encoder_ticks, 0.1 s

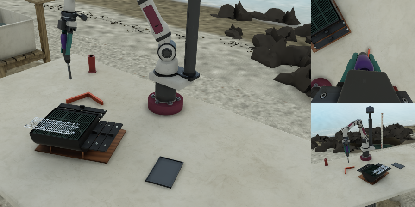R joints 53 20 85 -12 79 -71, 301 -333 284, 22 -3 -97, -13 -99 0, 29. Camera 1178 902 839, -68 -55 -49, -64 77 1
2648,2273,3012,1906,2943,1244,29

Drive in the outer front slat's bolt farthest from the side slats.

2584,2304,2958,1915,2983,1149,0
